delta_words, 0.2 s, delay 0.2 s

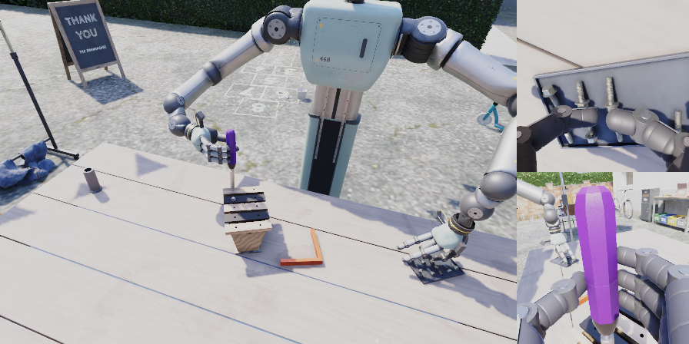R -74 525 782, 78 1 -62, -62 0 -78, 21, tips 0 -21 145, 23 18 146, 0 18 146, -23 18 146. L 567 783 584, -14 99 0, 99 14 -1, 5, tips 0 12 129, 23 -102 129, 0 -10 131, -23 -103 129. Base. Camera 807, 2 61 79, 100 -3 0

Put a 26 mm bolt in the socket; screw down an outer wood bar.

R down 16 tipaway 0 close 15t500531484i500484494m500483494r500482492 L right 0 close 1t500500500i500500500m500500500r500500500 B500500500
